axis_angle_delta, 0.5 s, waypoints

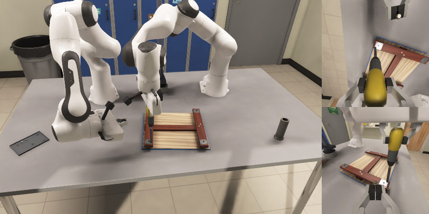R 529 -248 919, -33 93 -14, 94 33 1, 2. L 543 -133 982, 0 3 -100, -98 -17 -1, 34. Camera 1417 -241 1576, -82 14 -55, 16 99 2

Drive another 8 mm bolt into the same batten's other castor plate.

right position: -3.9 10.6 -1.6; rotation: -0.88 -0.45 -0.14 0.2; gripper: 0.0
left position: -1.4 0.6 4.3; rotation: -0.54 0.83 0.17 0.1; gripper: 0.0
